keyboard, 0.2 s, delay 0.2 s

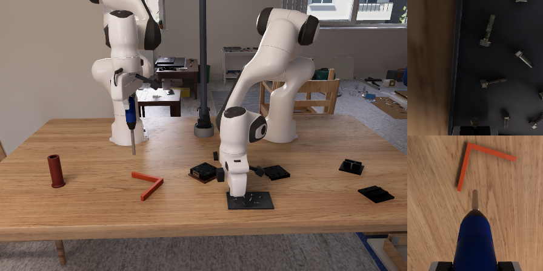R -247 323 1063, 0 100 0, -14 0 -99, 35. L 93 604 972, 0 100 -1, 14 0 -99, 2. Camera 631, 0 38 92, 100 0 0

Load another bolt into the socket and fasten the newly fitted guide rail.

R> x35 L> r9 w12 i1 q13 l3 z3
